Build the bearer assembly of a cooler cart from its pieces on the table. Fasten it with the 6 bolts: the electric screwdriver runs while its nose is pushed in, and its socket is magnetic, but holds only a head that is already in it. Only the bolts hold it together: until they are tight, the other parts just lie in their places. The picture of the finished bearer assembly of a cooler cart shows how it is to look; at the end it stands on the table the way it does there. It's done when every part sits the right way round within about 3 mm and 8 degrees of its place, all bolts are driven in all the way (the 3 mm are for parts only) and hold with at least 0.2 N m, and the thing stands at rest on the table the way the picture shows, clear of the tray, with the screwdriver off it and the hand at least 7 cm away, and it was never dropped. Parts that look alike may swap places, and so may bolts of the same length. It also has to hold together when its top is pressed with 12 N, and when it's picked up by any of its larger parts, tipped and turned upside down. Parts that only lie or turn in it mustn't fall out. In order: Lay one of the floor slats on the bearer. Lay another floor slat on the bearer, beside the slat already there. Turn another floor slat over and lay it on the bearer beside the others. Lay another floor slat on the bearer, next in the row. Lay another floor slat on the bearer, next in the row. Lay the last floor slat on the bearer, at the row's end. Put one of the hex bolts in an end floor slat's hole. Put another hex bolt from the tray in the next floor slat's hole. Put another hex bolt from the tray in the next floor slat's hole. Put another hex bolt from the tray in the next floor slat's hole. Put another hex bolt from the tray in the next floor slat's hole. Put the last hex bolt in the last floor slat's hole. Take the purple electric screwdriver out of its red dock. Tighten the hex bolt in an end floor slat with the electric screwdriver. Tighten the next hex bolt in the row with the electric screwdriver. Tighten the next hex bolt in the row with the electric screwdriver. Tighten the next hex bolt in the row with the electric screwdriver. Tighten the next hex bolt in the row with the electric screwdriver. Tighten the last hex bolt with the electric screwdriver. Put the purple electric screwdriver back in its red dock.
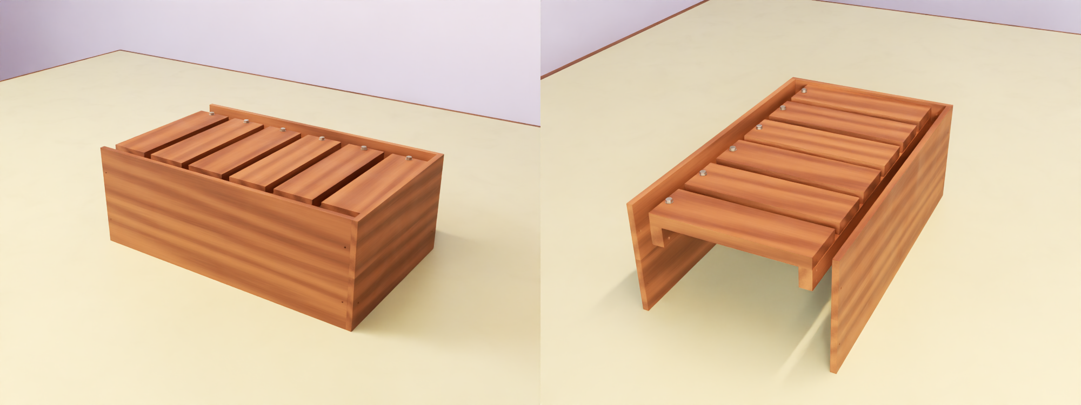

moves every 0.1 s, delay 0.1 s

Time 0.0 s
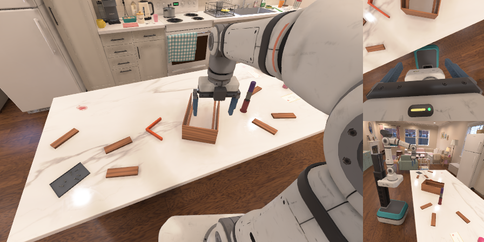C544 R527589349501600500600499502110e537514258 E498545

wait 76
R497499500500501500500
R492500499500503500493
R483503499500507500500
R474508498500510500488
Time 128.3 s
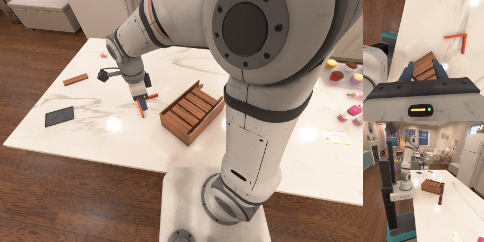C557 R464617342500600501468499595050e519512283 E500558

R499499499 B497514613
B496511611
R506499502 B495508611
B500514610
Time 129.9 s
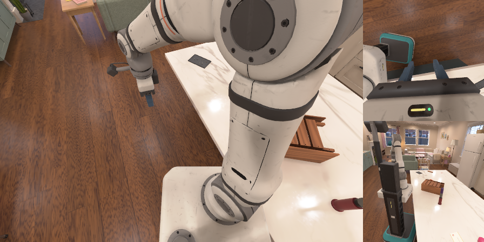C557 R469616346499600501473499596050e523512284 E500558

R512496500 B496508569
R506498501501501500500 B497512565
R497504506500501499500 B496511565
R504500502 B495510562
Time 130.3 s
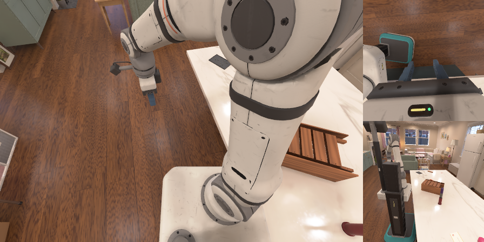C558 R472617347500600501476499597050e524512284 E500558

R507496499501501500500 B497513555
R503502508500502500500 B497513547
R508501508499503500500 B496511539
R514497504500503501500 B496512537
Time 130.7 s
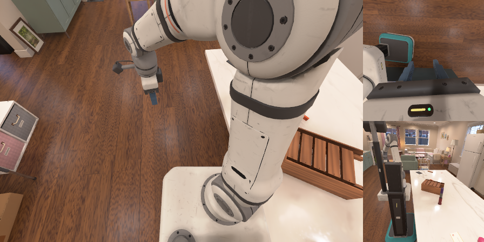C558 R474617349500600501478499598050e523512284 E500558

R508500506500503500500 B496513531
R505502506500503499500 B496513527
R508499504500502500500 B497513522
R509499504500502500500
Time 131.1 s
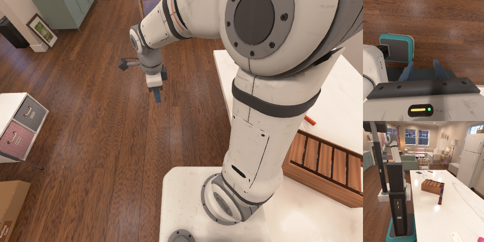C557 R477616352500600501482499598050e523512286 E500558

R509501506500503500500
R509500505500503500500
R507499503
R504500502500501500500
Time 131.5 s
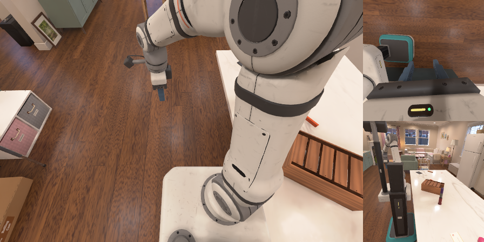C557 R481616354500600501486499599050e524512286 E500558

R502500502
R502500501
hold
R500500500
